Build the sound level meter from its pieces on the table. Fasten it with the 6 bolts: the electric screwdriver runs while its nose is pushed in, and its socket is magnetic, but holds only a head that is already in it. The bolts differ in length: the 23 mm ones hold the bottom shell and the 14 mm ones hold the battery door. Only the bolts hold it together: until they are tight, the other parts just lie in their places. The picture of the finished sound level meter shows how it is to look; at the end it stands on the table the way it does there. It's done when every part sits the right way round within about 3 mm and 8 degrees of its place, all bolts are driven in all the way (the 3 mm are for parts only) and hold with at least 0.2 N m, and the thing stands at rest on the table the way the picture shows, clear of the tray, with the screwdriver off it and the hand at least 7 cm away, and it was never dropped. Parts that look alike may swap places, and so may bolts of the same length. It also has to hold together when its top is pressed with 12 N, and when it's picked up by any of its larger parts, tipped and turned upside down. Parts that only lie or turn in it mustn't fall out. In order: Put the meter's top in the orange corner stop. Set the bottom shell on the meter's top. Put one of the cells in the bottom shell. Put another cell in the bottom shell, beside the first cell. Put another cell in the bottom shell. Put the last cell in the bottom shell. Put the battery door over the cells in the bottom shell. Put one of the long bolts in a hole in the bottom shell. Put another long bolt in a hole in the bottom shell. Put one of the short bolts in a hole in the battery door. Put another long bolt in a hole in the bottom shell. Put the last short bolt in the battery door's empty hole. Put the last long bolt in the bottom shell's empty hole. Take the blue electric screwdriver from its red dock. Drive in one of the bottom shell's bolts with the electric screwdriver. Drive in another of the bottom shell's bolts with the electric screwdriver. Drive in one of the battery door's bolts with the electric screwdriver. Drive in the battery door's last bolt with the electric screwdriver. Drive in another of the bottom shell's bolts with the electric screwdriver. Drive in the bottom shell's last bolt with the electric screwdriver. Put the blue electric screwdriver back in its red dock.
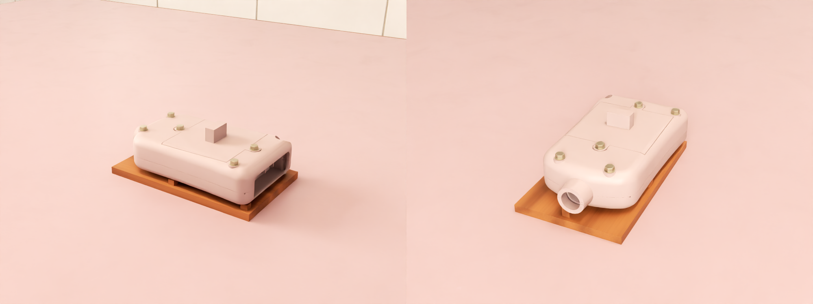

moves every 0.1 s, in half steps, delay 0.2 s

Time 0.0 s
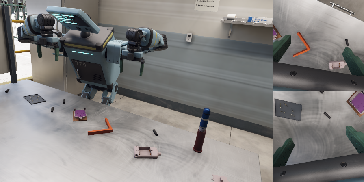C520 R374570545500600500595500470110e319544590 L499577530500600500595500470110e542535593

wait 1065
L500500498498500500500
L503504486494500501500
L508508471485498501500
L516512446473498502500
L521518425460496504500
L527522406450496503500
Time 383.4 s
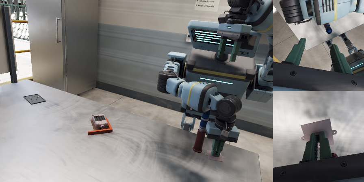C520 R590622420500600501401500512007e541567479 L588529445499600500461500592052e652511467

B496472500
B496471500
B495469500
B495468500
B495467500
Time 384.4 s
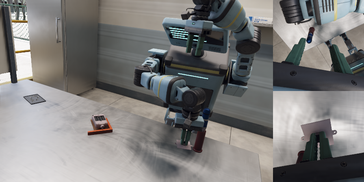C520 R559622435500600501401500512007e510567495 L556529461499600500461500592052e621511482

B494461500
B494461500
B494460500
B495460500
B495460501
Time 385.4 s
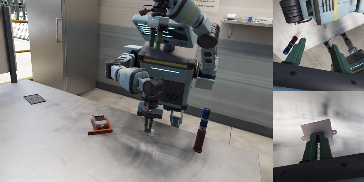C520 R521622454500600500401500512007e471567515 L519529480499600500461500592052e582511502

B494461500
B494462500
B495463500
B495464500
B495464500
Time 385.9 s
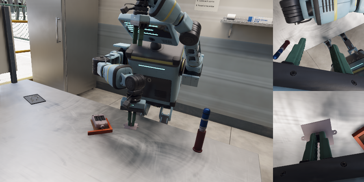C520 R502622464500600500401500512007e452567524 L500529490499600500461500592052e563511512

B495465500
B495467500
B495469500
B495470500
B496471500
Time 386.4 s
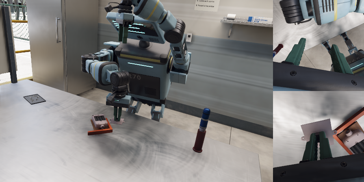C520 R485622472500600500401500512007e435567533 L483529498500600500461500592052e546511520

B496473500
B496474500
B496476500
B497478500
B497480500
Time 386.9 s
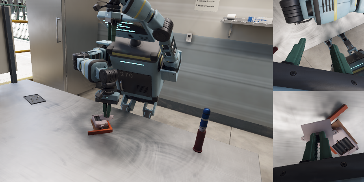C520 R470622480500600500401500512007e422567539 L468529505499600500461500592052e533511527

B498482500
B498484500
B498486500
B498488500
B498490500
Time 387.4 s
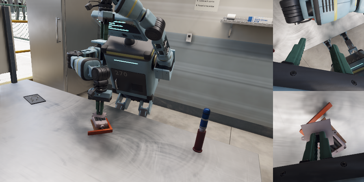C520 R462622483500600501401500512007e413567543 L460529509499600500461500592052e524511531

B499492500
B499494500
hold
hold
hold
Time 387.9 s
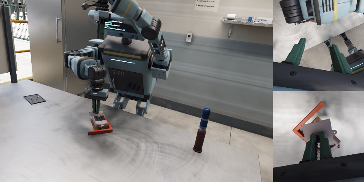C520 R458622486500600501401500512007e410567545 L456529511500600500461500592052e520511533

hold
hold
hold
hold
hold
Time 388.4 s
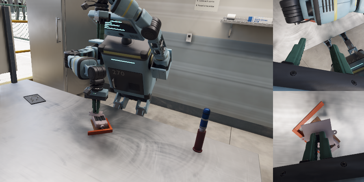C520 R458622486500600501401500512007e410567545 L456529511499600500461500592052e521511533

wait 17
R500500502500494500500
R501500504500484502500
R500500508498472502500
R502502511498460502500
R501502515496450501500
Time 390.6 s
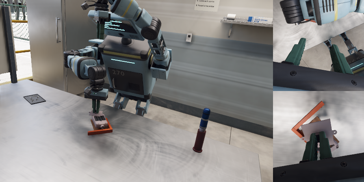C520 R458622487499600500400499500007e409567545 L456529511499600500461500592052e521511533

R502502517495442503500
R500502516495440503500
R502504517497440503500
R502504517497440503500
R502504517495440503500
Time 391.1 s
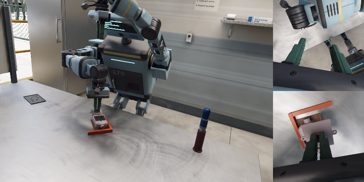C520 R459622490498600495411496454007e404567547 L456529511499600500461500592052e521511533

R502506517495440503500
R502506517497440503500
R502506517497440503500
R502506517495440503500
R502508517495440503500
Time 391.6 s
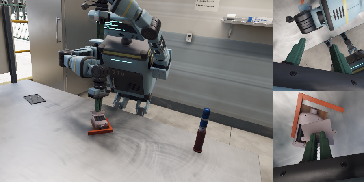C520 R460624495499600490450491414007e399567549 L456529511499600500461500592052e521511533

R504508517495440503500
R504508517497440503500
R504510517497440503500
R502514517498444502500
R501520515498452502500
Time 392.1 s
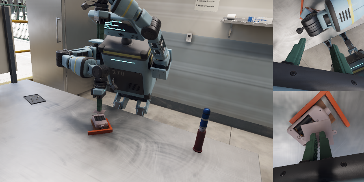C520 R461626500503599486511486402007e395568550 L456529511499600500461500592052e521511533

R502526511498466502500
R503530507498478502500
R500526502
R500518500500496500500
R500510500
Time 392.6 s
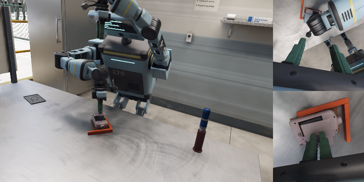C520 R461633503506599485539484409007e393572552 L456529511499600500461500592052e521511533

hold
hold
hold
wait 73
R500504500
R500510500500502500500
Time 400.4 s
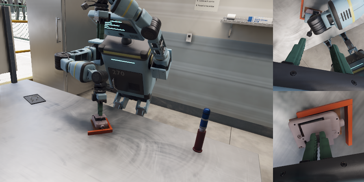C520 R461634503506599486540485409007e393573552 L456529511499600500461500592052e521511533

R500514502
R500514502500502502500e502498498
R500510500
R502504500
hold
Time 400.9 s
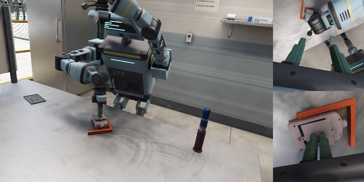C520 R461637503505599485538485409007e393573551 L456529511499600500461500592052e520511533

R500502500
hold
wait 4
R500500502
hold
R497502503504500501500
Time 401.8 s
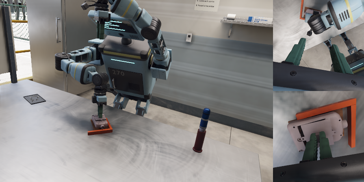C520 R462637503505599485538485409007e393574551 L456529511499600500461500592052e521511533

R496502507506500501500
R499502506505500503500
R499504504507500504500
R499504504507500504500
R500504502507500504500
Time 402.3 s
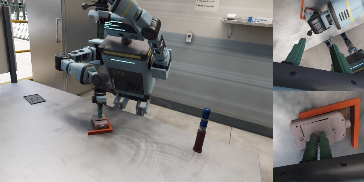C520 R461638504503599490539490408007e395574551 L456529511499600500461500592052e521511533

R500504502506500501500
R500502502506500501500
R499502504
R499502504503500503500
R499504504505500503500
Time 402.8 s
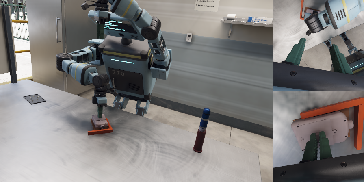C520 R461638505501600496539496408007e396574550 L456529511499600500461500592052e520511533

R500504502506500501500
R500504502504500501500
hold
R500504502502500500500
hold
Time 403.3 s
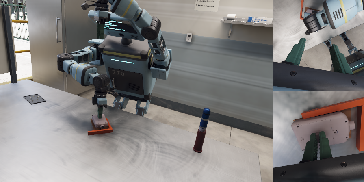C520 R461639505499600499539499408007e398574549 L456529511499600500461500592052e520511533

hold
R500504502500500502514
R500504502500500502509
hold
hold
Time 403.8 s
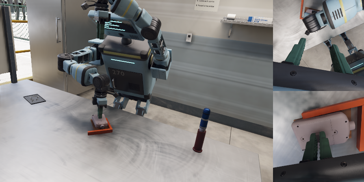C520 R461639506498600500539500408021e398574549 L456529511499600500461500592052e520511533

hold
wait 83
R500494500
R498486500
R494474501500502498500
R489466504502504498500
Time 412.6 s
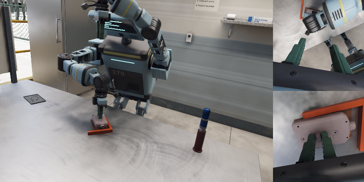C520 R461638505498600499539500408016e398573549 L456529511499600500461500592052e521511533

R471464510504506499500
R453468518505510497500
R430474528507518495500
R415480535508522493504
R408484537508522493500
